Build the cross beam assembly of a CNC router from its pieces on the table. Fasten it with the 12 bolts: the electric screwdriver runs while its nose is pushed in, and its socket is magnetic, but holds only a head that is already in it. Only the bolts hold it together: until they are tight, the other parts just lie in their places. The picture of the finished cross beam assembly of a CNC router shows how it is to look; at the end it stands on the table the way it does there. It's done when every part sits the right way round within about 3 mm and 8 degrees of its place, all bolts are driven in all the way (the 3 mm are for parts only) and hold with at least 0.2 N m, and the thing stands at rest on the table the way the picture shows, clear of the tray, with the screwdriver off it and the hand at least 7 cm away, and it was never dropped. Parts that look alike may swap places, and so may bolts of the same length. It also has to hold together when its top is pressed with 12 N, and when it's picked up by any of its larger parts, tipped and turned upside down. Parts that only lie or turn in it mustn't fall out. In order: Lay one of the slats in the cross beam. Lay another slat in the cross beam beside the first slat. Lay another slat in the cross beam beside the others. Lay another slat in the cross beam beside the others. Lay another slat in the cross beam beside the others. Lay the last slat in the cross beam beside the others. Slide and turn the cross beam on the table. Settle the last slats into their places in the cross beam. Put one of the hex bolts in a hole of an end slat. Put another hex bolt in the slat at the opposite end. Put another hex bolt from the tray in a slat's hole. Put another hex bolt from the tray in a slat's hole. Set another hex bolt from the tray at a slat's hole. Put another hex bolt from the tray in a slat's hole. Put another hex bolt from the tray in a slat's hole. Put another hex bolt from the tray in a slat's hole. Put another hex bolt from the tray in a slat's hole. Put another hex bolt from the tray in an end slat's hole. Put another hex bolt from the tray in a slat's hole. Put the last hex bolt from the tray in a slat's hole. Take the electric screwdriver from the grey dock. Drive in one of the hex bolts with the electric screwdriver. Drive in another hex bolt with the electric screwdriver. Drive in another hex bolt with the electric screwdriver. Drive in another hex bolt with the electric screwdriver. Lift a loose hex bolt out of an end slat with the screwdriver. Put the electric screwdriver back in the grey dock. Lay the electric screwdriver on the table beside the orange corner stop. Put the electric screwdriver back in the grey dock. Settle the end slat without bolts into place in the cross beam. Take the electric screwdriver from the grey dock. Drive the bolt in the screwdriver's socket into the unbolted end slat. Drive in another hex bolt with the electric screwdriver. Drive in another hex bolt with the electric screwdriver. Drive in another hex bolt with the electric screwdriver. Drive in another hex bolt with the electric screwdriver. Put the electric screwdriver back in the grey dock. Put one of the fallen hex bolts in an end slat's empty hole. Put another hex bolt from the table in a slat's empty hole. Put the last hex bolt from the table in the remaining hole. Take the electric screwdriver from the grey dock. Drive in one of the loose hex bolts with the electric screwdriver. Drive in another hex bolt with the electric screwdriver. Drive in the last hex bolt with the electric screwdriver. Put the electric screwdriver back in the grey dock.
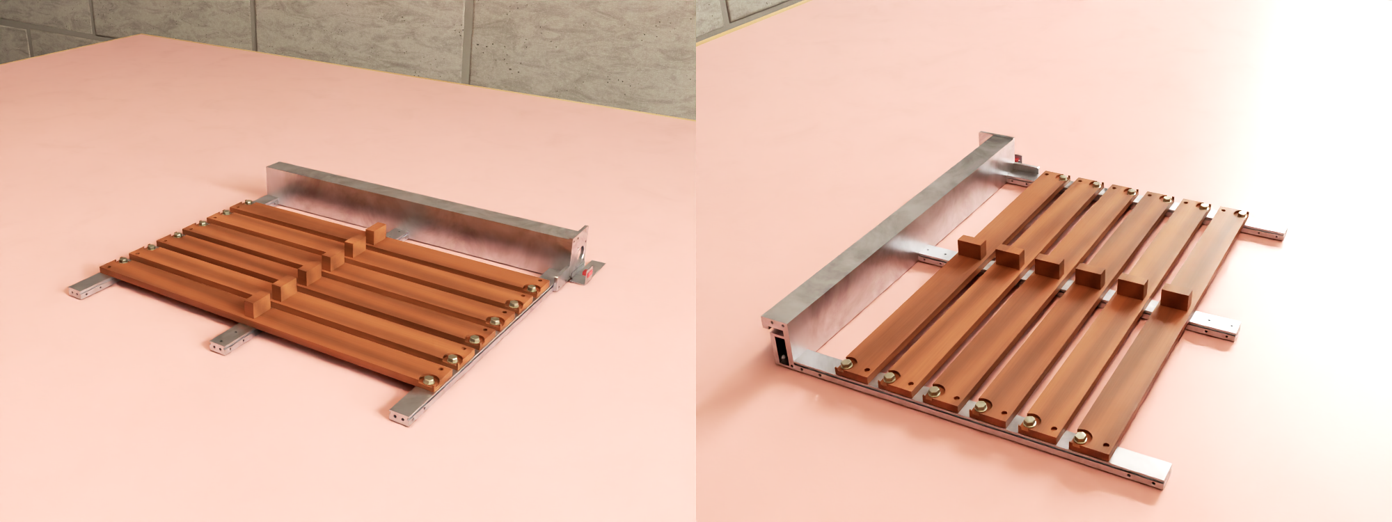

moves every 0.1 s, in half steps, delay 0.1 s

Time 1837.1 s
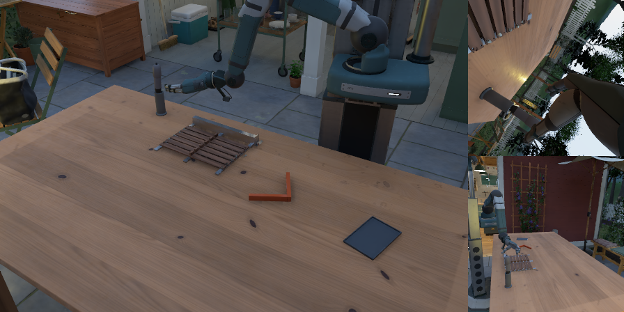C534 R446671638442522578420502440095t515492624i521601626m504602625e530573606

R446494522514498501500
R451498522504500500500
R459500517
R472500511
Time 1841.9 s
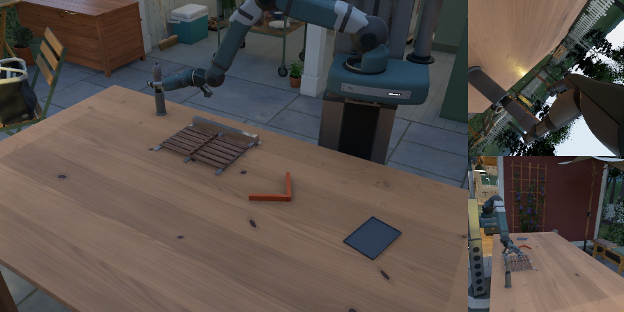C534 R429670648442512581420509441095t515492624i521601626m504602625e527583609

R461510575498508501500
R462510573500508500500
R466508564500506500500
R473506551500506500500
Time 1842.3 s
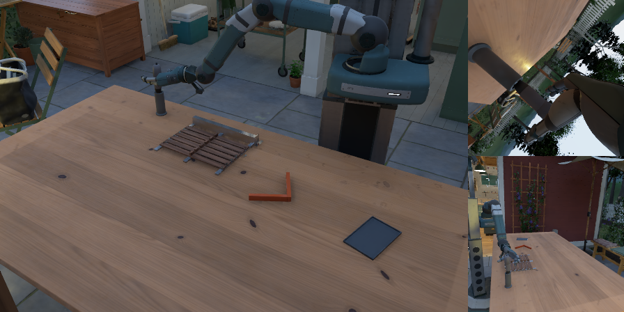C534 R421672665448512584416508447095t515492624i521601626m504602625e527594615

R480504538500504500500
R486504528
R491504514500502500500
R497502504
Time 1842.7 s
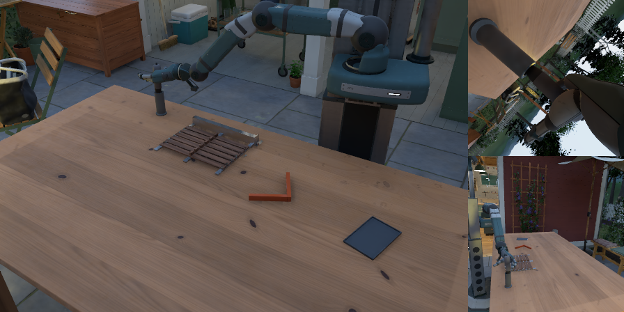C534 R416673674451512586414509449095t515492624i521601626m504602625e527602618

hold
hold
hold
hold
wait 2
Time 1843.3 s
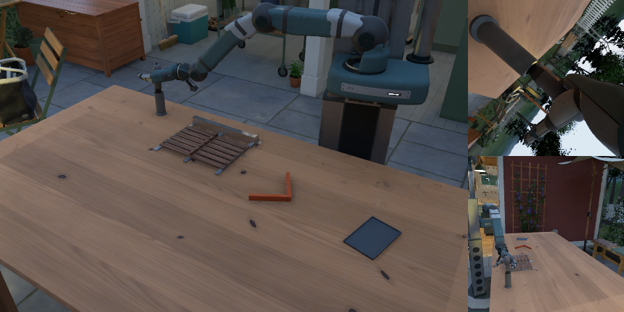C534 R416674675451512586414508450095t515492624i521601626m504602625e527603619

Rt503507502i500484502m500494500
Rt510528502i500452490m501468494
Rt514551494i499439460m501442467
Rt513558482i500462439m501449446
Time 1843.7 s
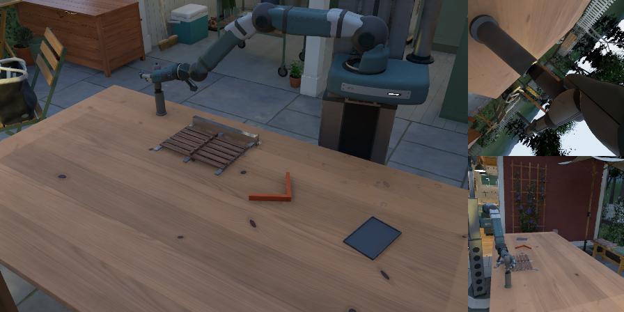C534 R416674675451512586414508450048t522509627i521565623m505580622e527603618

Rt510543478i499489453m501474449
Rt504520485i500503479m500494475
Rt501507493i500503492m500500490
Rt501506494i500505491m500501490
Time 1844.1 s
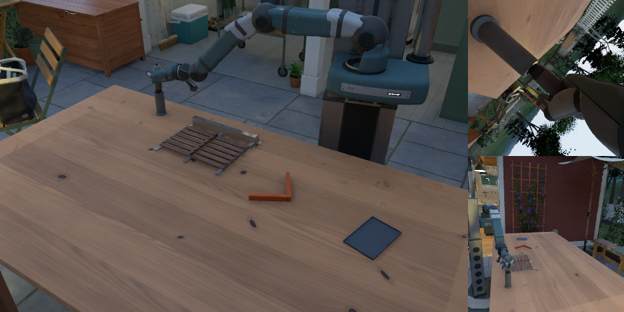C534 R416674675451512586414509450000t533558608i520537573m505538576e527603619

Rt501508493m500501489
Rt501505496i500506490m500502488
R502492499t500504498i500506489m500502487
R502482499t500502499i500507489m500503486
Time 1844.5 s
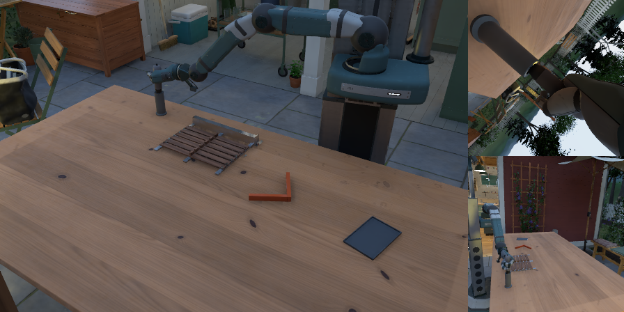C534 R416674675451511586414509450000t534562603i520537571m505538575e527603618

R500468500i500508488m501504485
R500452500t500503499i500509488m501504484
R500440500497500499500i500509488m500505484
R500434500i500509488m500506484
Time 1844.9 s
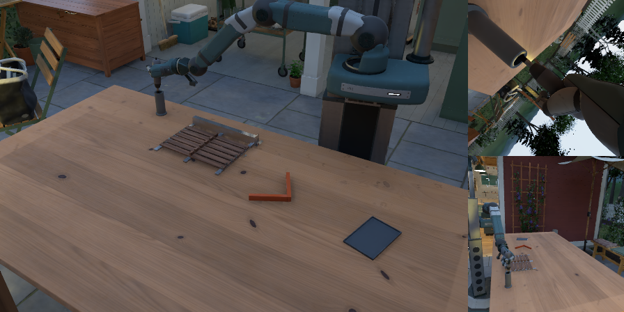C534 R415664674450512586414509449000t535562604i520537570m506537573e528594618

R500432500m500507483
R500432500i500509488
R500438500t499503498
R500446500m500506483
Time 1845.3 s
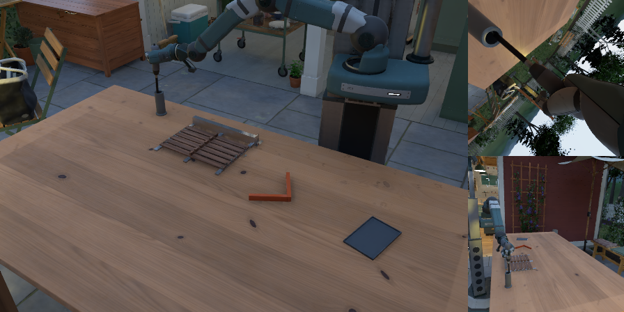C534 R415652674450512586414509449000t535562604i520536570m505537573e529586617

R498454501i499509488m500506482
R500464500
R501476502
R501488502m500506482
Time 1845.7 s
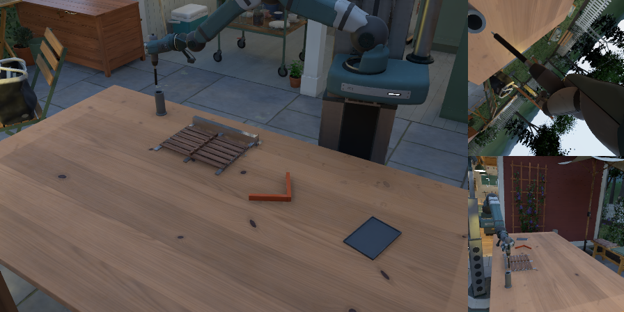C534 R415643674450512586414508449000t535562604i520536570m505536572e531579616

R500496500
Ri499509488m500506481
hold
hold
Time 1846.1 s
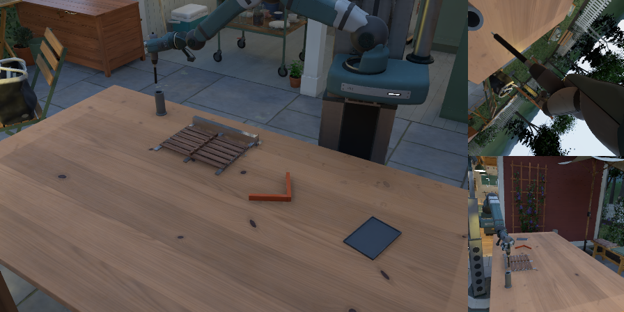C534 R415642674450512586414508449000t535562604i520536569m505536571e532578616

hold
hold
Rm501507481
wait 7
R508498493
